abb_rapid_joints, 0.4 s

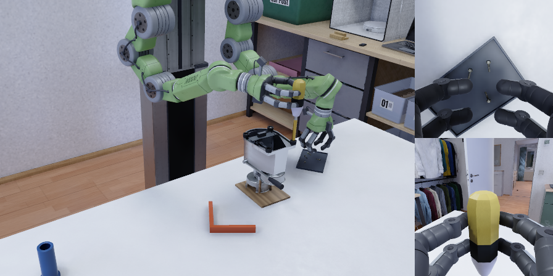R joints -12 -40 80 79 38 -41 77, 612 -21 1111, 89 45 -7, 45 -89 0, 26, tips 18 -21 146, 18 21 145, -18 21 146, -18 -21 145. L joints 6 -9 57 59 58 -146 -41, 481 241 801, -9 1 -100, 6 100 0, 24, tips 18 20 131, 18 -20 131, -18 -20 130, -18 20 130. Torso joints 664. Base. Camera 1478 -949 1597, -73 52 -45, 57 82 1
T_ROB_R: MoveAbsJ [-11.6,-40.1,79.9,78.6,37.8,-41.1,77.1], vmax, fine, tool0;
T_ROB_R: g_MoveTo 26.1;
T_ROB_R: Set_thumb [18.2,-20.7,145.6];
T_ROB_R: Set_index [18.4,21.4,145.4];
T_ROB_R: Set_middle [-18.4,20.9,145.8];
T_ROB_R: Set_ring [-18.4,-21.2,145.4];
T_ROB_L: MoveAbsJ [5.7,-9.5,57.4,59.1,57.5,-145.9,-40.7], vmax, fine, tool0;
T_ROB_L: g_MoveTo 23.9;
T_ROB_L: Set_thumb [18.4,20.2,130.7];
T_ROB_L: Set_index [18.4,-19.7,130.7];
T_ROB_L: Set_middle [-18.4,-20.0,130.4];
T_ROB_L: Set_ring [-18.4,20.0,130.4];
Set_torso [663.8];
Set_base [0.0,0.0,0.0];

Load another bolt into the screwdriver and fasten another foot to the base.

T_ROB_R: MoveAbsJ [-11.6,-39.9,80.0,78.3,37.6,-41.1,77.1], vmax, fine, tool0;
T_ROB_R: g_MoveTo 11.2;
T_ROB_R: Set_thumb [18.1,12.1,127.7];
T_ROB_R: Set_index [18.4,-23.6,117.5];
T_ROB_R: Set_middle [-17.4,-25.3,116.7];
T_ROB_R: Set_ring [-17.4,23.7,118.5];
T_ROB_L: MoveAbsJ [5.7,-9.6,57.4,59.2,57.5,-145.9,-40.7], vmax, fine, tool0;
T_ROB_L: g_MoveTo 23.5;
T_ROB_L: Set_thumb [18.4,19.6,130.4];
T_ROB_L: Set_index [18.4,-20.4,130.0];
T_ROB_L: Set_middle [-18.4,-19.4,130.4];
T_ROB_L: Set_ring [-18.4,19.4,130.4];
Set_base [-0.1,0.1,0.0];
